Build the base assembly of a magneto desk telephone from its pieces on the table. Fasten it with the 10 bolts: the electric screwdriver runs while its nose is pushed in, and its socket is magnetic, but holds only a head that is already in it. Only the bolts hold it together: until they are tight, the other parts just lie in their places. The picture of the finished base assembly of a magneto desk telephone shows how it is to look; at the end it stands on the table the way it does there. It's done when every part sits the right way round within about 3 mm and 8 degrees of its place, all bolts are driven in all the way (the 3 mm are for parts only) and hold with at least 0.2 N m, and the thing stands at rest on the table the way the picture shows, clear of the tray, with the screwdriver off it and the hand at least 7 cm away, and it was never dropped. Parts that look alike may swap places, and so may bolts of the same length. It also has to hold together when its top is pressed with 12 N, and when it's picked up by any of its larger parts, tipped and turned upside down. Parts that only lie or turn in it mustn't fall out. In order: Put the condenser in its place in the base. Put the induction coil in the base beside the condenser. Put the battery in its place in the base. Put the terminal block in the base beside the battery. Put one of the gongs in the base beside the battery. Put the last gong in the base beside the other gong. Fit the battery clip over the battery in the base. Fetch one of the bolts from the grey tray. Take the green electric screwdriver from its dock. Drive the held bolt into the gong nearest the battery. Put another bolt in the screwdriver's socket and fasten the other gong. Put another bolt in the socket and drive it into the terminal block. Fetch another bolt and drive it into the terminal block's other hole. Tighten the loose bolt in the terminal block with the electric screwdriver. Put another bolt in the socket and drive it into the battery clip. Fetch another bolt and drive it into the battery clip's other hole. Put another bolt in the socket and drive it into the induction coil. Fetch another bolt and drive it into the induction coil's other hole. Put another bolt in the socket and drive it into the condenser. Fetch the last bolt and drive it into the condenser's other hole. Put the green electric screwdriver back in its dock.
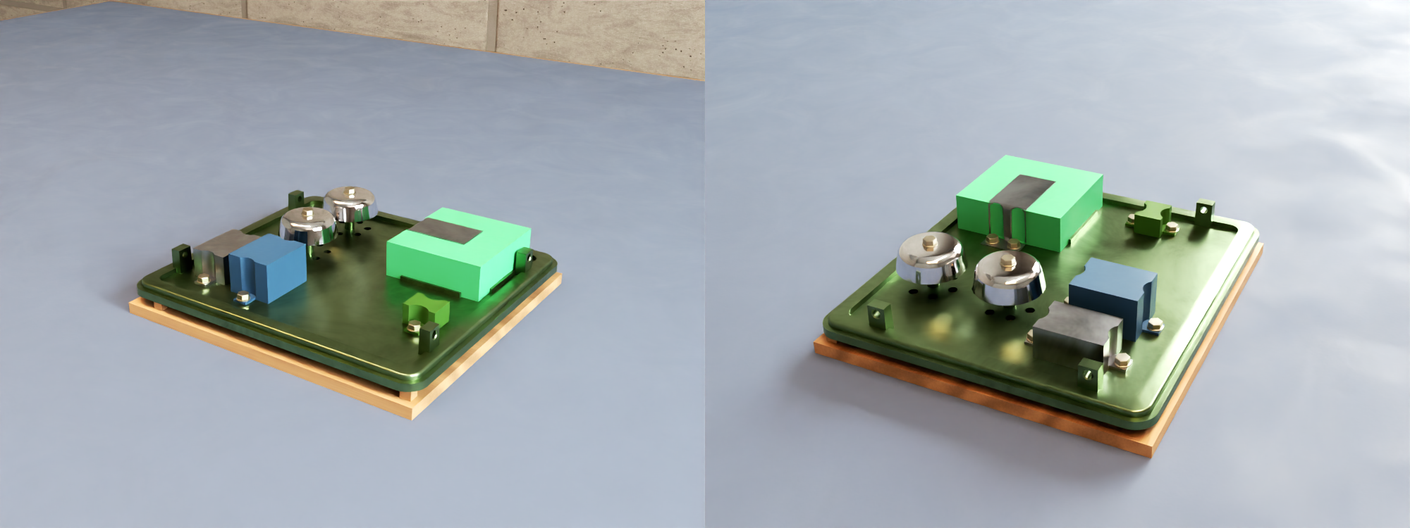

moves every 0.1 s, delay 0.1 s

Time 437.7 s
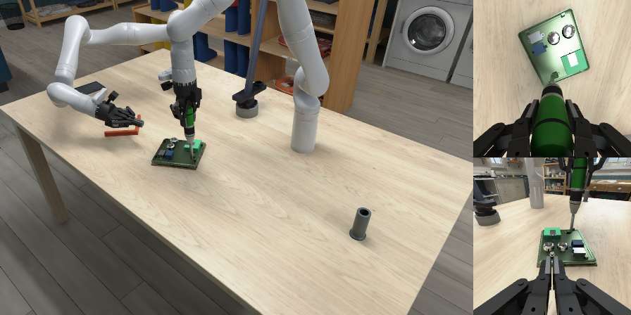C538 R409683542595527482481501402002e337624626 L459663514500600501554500584040e526541516

L500496499
L500495500
L500493500
L500491500
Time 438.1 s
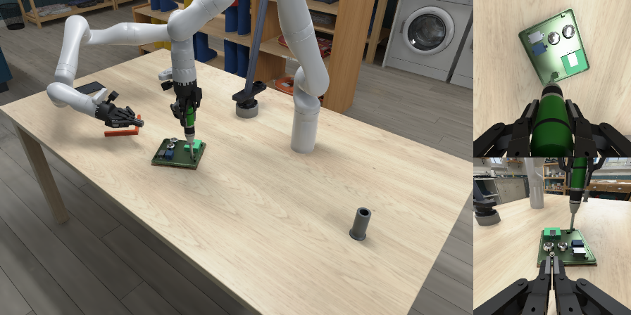C538 R409683542595526482481501402002e337624626 L460662514499600500554500584040e527541517

L499490500
L499486500
L500484500
L500483500
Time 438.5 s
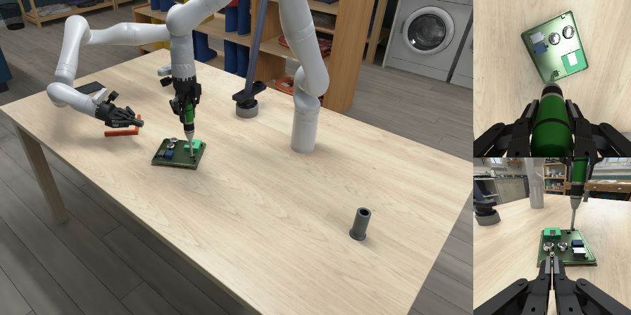C538 R409683542595526482481501402002e337624626 L459658514500600500554500584040e528540518

L499485500
L500490500
hold
hold
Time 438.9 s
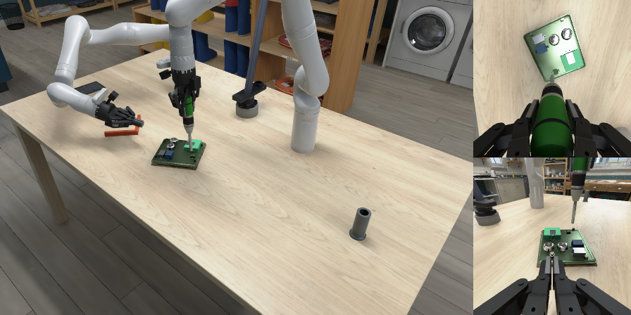C538 R409683542595526482481501402002e337624626 L460653514500600500554500584040e531539519

hold
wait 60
L500499500500501501500
L500501502500505500500
L501502504500510500500
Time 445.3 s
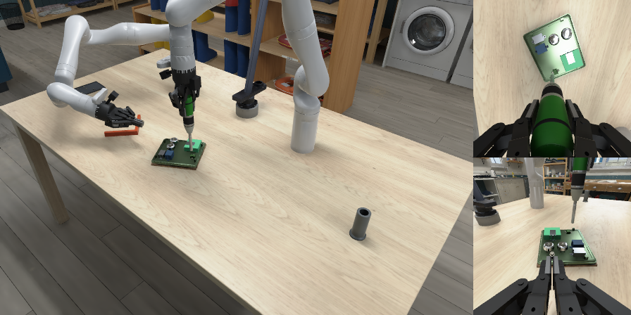C538 R409683542595526482481501402002e337624626 L459653514499600500554501584040e531539519

L502504506500517500500e499502493
L502505508500521500500
L502506509501522500500
L501506508501521500500
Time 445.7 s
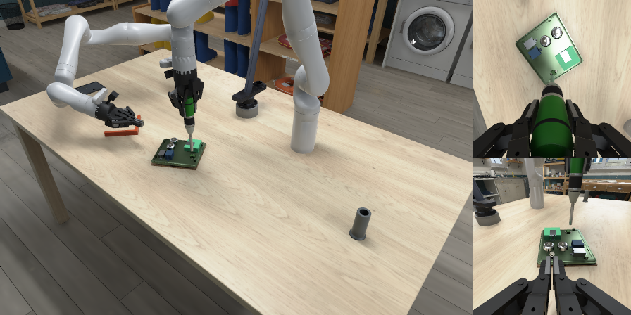C538 R409683542595527482481501402002e337624626 L460655516499600500572501570040e531539517

L501508506500517500500
L501509506500512500500
L501509503500506500500
L500506500
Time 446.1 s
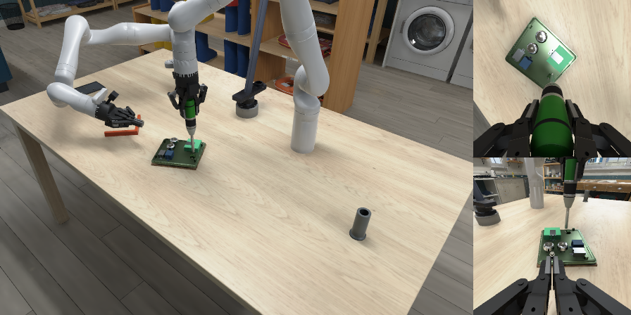C538 R409683542595527482481501402002e337624626 L461659519499600501587500550040e530540515

L501504500
L500500500
hold
hold
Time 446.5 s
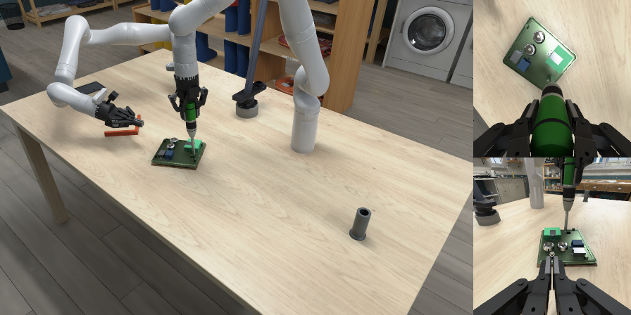C538 R409683542595526482481501402002e337624626 L461661519499600501588500548040e529540514

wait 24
L500499500
L500500499
L500501499
L500502499
L500501500
L500500500
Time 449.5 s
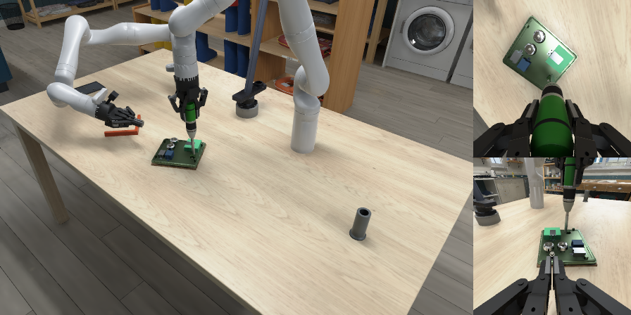C538 R409683542595527482481501402002e337624626 L461661519499600501588500548040e528541514

L500500500500498500500
L500500500500495500500
L500501500500498500500
L500500500500507500500
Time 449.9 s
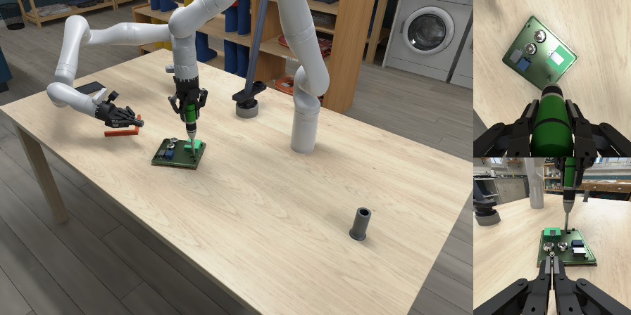C538 R409683542595527482481501402002e337624626 L461662519499600501586500551040e528541514

L500500500500510500500
L500500500500502500500
L500500500500496500500
hold
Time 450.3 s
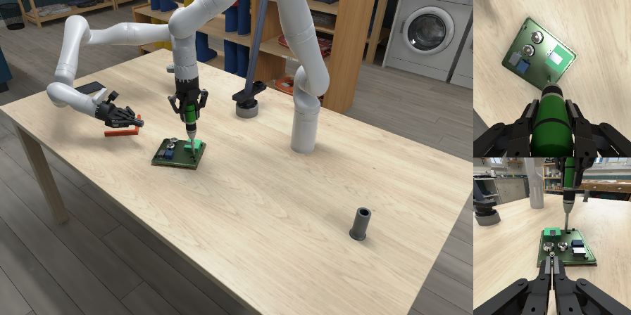C538 R409683542595527482481501402002e337624626 L461662519499600501589500545040e528541513

hold
hold
hold
hold
